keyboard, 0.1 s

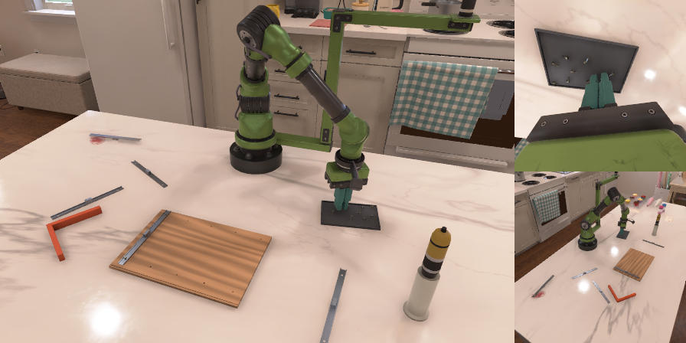R 215 604 781, -2 100 6, -98 -1 -18, 6. Camera 632, 0 54 84, 100 1 0

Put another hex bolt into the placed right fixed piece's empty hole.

> a9 r5 s4 i1 e6 j1 x6
